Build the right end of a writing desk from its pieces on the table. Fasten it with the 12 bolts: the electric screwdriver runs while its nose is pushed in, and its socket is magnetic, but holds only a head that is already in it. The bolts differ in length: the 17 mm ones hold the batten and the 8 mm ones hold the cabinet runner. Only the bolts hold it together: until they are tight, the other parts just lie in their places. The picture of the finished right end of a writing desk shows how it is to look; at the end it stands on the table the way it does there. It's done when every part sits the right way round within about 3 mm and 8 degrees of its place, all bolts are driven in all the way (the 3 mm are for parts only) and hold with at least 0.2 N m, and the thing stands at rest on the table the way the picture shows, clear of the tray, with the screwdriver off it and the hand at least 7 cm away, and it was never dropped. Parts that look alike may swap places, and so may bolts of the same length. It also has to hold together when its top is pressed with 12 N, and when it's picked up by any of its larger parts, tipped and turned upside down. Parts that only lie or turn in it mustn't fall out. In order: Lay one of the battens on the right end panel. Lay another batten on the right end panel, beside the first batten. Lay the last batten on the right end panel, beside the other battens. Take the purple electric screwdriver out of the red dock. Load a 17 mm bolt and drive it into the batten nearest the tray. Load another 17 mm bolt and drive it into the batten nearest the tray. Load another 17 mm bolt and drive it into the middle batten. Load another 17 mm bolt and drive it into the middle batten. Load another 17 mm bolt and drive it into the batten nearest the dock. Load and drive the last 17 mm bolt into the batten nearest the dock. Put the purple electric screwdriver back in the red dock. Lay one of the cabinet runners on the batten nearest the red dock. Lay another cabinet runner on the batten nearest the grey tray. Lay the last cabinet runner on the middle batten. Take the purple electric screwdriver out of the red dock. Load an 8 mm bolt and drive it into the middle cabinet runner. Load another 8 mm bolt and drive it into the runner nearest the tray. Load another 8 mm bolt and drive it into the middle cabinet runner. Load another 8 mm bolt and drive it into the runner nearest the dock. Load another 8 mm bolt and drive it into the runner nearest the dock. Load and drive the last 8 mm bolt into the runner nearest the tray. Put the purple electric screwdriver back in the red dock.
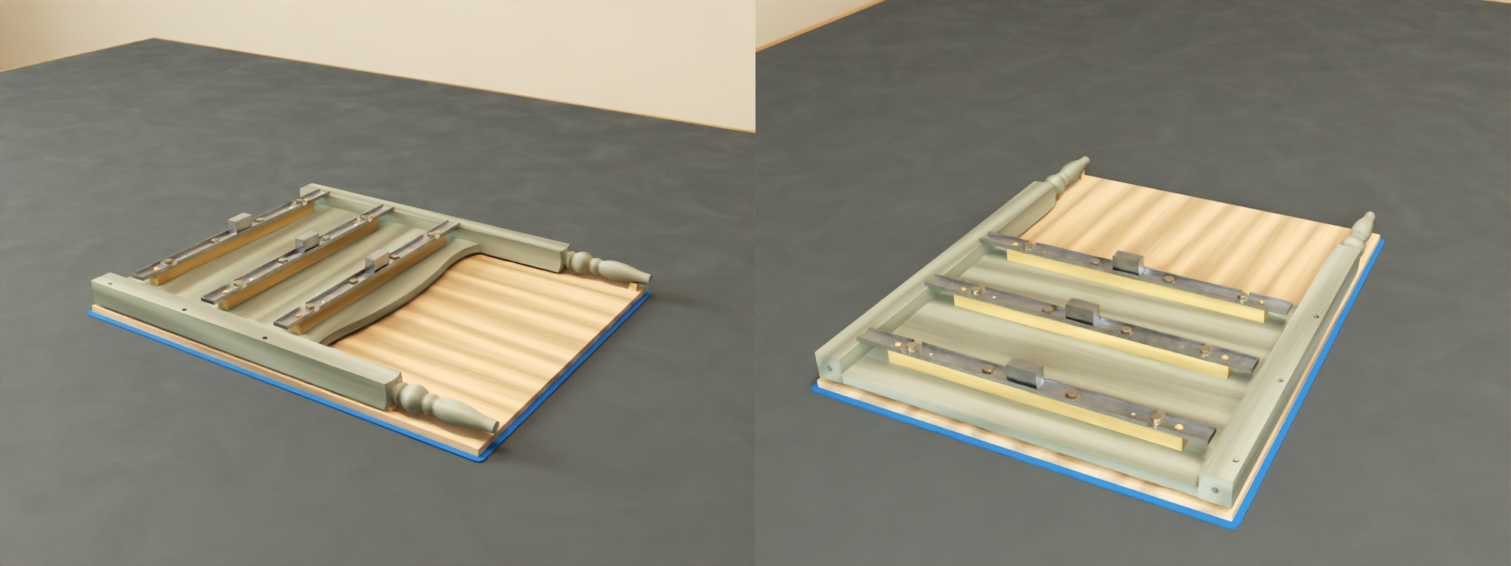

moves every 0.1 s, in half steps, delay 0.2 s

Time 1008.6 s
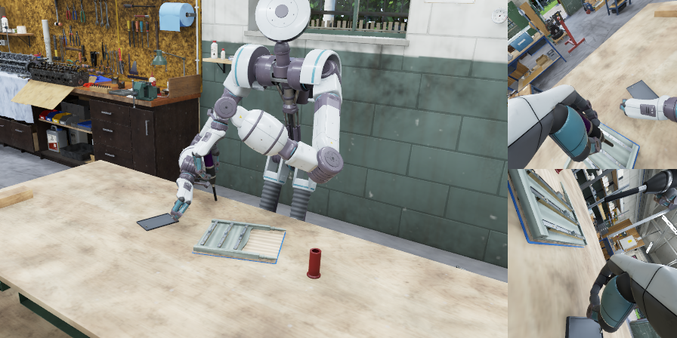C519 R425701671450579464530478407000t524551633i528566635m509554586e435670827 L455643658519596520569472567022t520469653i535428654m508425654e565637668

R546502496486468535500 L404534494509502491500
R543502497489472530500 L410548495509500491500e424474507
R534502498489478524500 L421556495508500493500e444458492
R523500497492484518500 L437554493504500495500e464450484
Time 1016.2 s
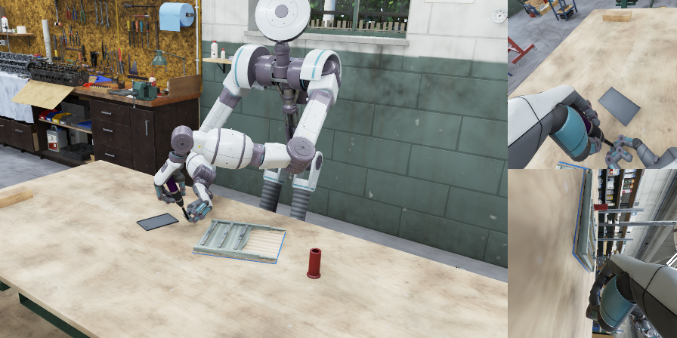C519 R438701669442553438564483425000t525551633i528566635m509554585e433668833 L428669660531591529588461527022t521469653i535428654m508425654e545629669

Rt500506497i501496498 Lt504465488e466574570
Rt499503498i500498499 L500498500500498500500
Rm500499502 L500504504500490496500e488528526
R496494498m500499503 L500486496494484493500e503480484
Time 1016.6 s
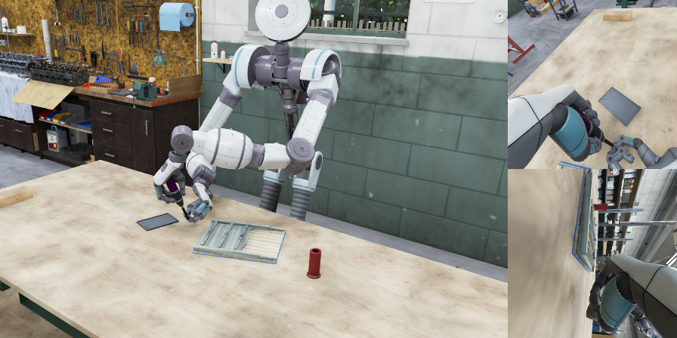C519 R438701669442553439564483425000t525551633i528565635m509555582e433668833 L428669660530590530588461527022t521469653i535428654m508425654e540638677

R501498498 L500488496491476491500e502476481
Rm500500502 L499486493489470491500e498478484
L494482495492468490500e493472481
L492480494492468490500e491462476
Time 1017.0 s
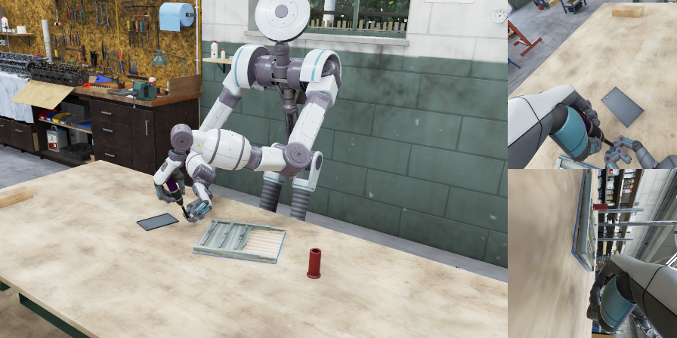C519 R438700669442553438564483425000t524551633i528566635m509554585e433668833 L428668659531590530581458541022t521469653i535428654m508425654e541634674

Rm500500501 L491482491491472491500e490456474
R500502500 L491478487494480495500e490456478
L489480486497490497500
L490486489
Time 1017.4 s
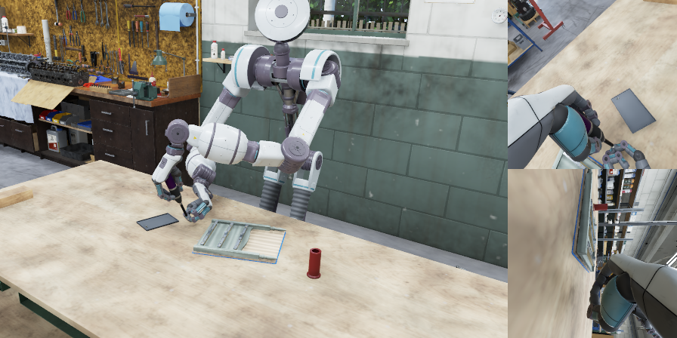C519 R438700669442553438564483425000t524551633i528566635m509554586e433668833 L426664658530590531567457560022t521469653i535428654m508425654e539626669

hold
L498494499
hold
hold
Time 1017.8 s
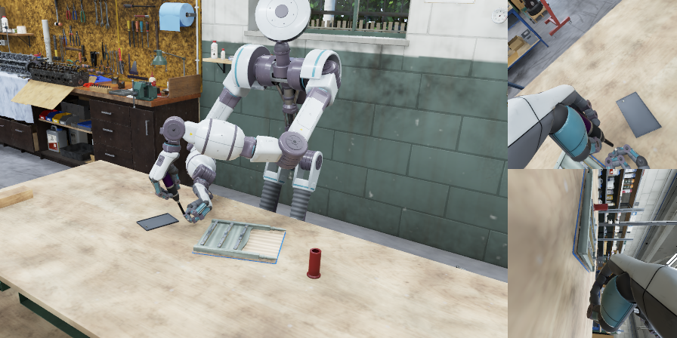C519 R438701669442553439564483425000t524551633i528566635m509554587e433668833 L424663656531590532565456562022t521469653i535428654m508425654e537624669

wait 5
Rt501504498
L502500501
L505504504
L507510508
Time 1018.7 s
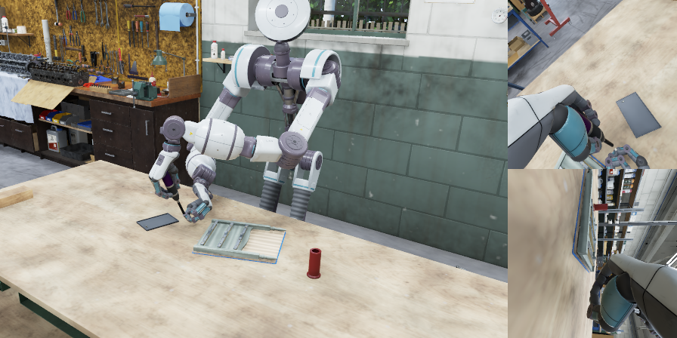C519 R438701669442553438564483425000t524551633i528566635m509554587e433668833 L424662656530590532565456562022t521469653i535428654m508425654e537624669

L511518509
L515522511
Ri500499500 L511518509
L507514508
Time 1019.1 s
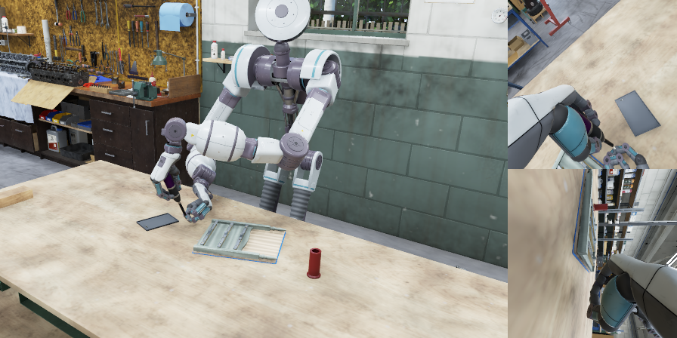C519 R438701669442553438564483425000t524551633i528566635m509554587e433668833 L426666657530590532565456562022t521469653i535428654m508425654e540627670

R500498500 L505510504
L503508503
L502504501
hold
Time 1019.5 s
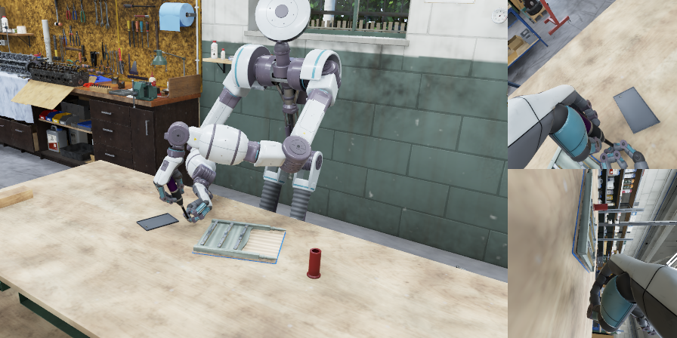C519 R438701669442553439564483425000t524551633i528566635m509554587e433668833 L428669659530590532565456562022t521469653i535428654m508425654e541629670

L502502501
hold
hold
hold
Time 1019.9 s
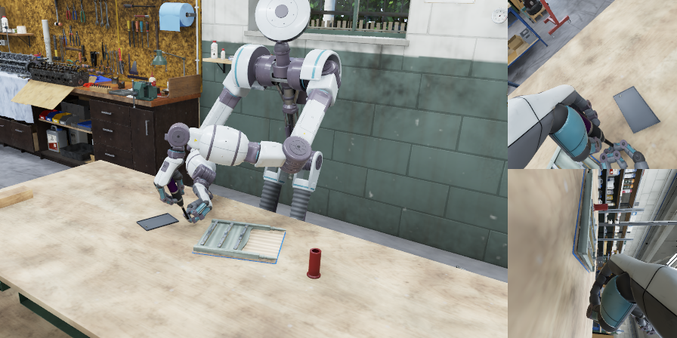C519 R438701669442553439564483425000t524551633i528566635m509554587e433668833 L428669659530590532565456562022t521469653i535428654m508425654e541629670

hold
L499500502
hold
L500500500501506503500
L501500498506520507500
L503498499511530509500
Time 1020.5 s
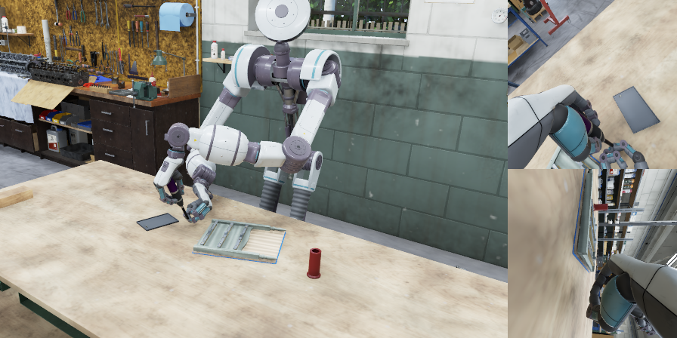C519 R438701669442553438564483425000t524551633i528566635m509554587e433668833 L428669659531590532565456562022t521469653i535428654m508425654e541629670

L504498502512534512500
L502498505510534511500
L502498505510534511500
L499498506512534512500
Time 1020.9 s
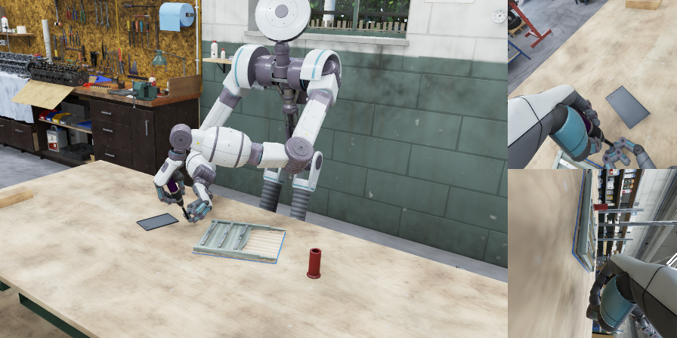C519 R438701669442553438564483425000t524551633i528566635m509554587e433668833 L428669659531590531582458540022t521469653i535428654m508425654e544629669

L498500505512534512500
L497502503513534510500
R500498500 L496500500513534510500
L498500499510534511500
